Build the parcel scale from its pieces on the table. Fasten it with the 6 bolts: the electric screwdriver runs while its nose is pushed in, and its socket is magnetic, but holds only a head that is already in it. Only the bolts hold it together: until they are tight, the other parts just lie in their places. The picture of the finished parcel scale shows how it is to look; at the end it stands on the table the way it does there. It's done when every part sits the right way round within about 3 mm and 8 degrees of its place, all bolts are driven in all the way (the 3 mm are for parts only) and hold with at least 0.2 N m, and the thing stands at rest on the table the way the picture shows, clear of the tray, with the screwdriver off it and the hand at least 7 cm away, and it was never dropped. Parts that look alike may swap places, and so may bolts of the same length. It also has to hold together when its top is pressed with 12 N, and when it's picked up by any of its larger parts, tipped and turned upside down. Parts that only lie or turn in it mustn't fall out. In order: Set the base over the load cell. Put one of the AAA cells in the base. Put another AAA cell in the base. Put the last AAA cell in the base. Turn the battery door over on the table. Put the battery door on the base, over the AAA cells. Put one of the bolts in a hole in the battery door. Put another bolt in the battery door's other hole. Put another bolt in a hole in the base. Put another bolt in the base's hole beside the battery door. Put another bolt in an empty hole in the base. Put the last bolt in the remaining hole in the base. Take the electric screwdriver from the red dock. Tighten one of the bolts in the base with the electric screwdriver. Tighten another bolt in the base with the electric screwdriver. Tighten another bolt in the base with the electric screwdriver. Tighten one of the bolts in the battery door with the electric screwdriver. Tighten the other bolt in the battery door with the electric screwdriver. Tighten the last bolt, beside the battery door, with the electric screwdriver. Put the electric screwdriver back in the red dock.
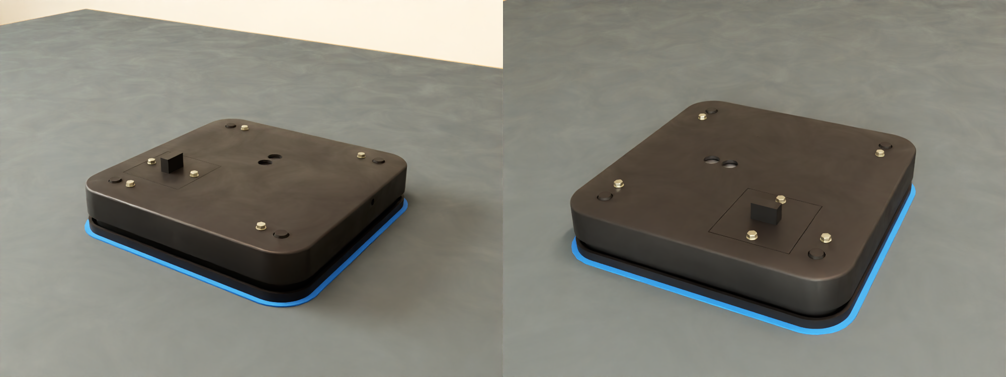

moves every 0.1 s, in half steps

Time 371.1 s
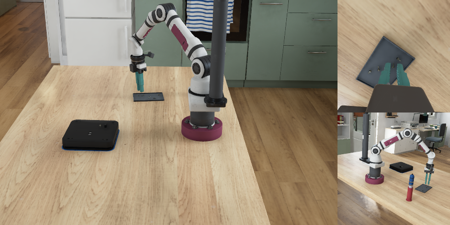C524 R469714801508600502444503583013

hold
hold
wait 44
R504504503
R507508506500502500500
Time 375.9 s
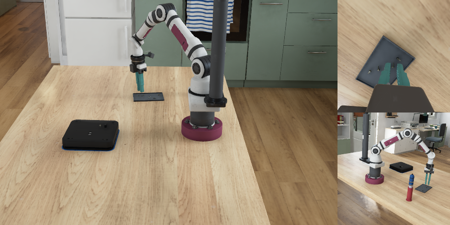C524 R470715801508600503444502583013

R513512509
R516516511500504500500
R518520512500504500500
R514522511
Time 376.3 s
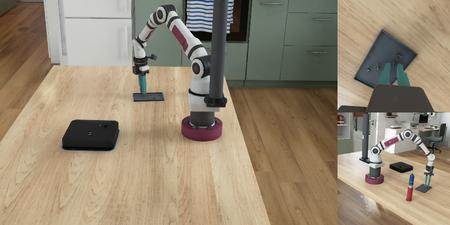C524 R473718803508600502446503584013

R511522506500502500500
R505516503
R502512502
hold
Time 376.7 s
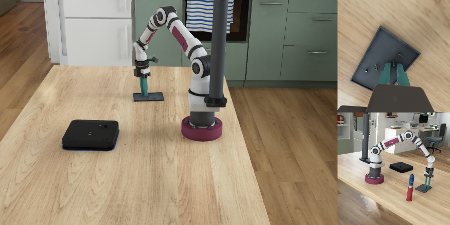C524 R474721804508600502447503585013

R500504500
R500502500502500500487
hold
hold
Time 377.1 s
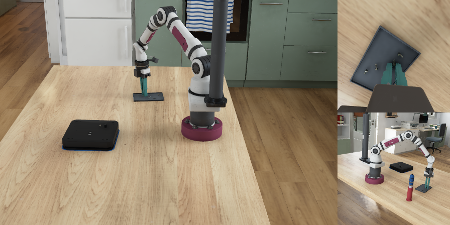C524 R474721804508600503447502585006

hold
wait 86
R500498500
R498492500
R498482500
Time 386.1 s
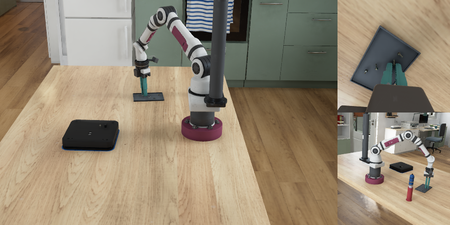C524 R474721804508600503447502585006

R498472498498500500500
R499466485492506498500
R496466471484512499500
R490472447474522497500
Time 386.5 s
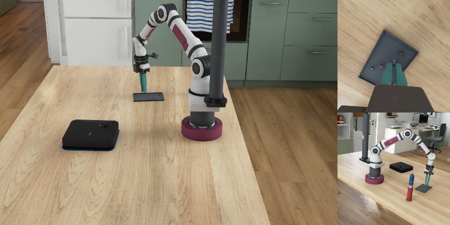C524 R473715801509600498450506587006

R487480424462532496500
R485488405451540492500
R481490394445546489500
R477490391442548484500
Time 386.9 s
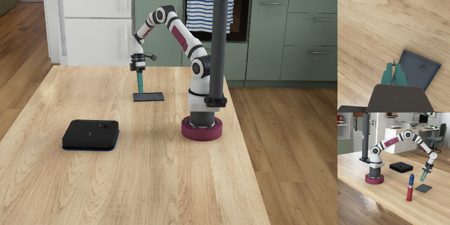C524 R470711784509594466475535590006

R477488391442548482500
R477486393443550480500
R476486395444550476500
R476486399444550474500
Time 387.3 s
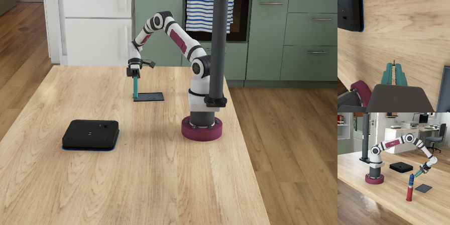C524 R465709764503572431511568572006

R475484403447548471500
R476484405447548469500
R476484409448548467500
R475486411448548465500
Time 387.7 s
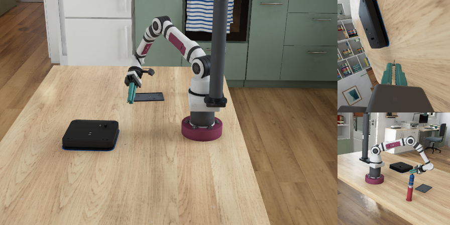C524 R460707745488544411546582534006

R474486415450548463500
R475490420453546462500
R475492421453546462500
R474494425455548460500
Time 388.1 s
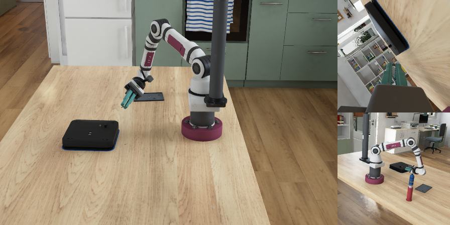C524 R456705729467519408571570489006

R474498427457548459500
R475500430459546459500
R475504430459546459500
R475508434462546458500
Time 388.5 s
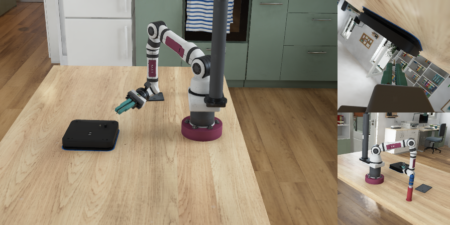C524 R451706714441506420575539447006

R476512436464546458500
R481514443469544461500
R485514452476538467500
R489514465483528474500
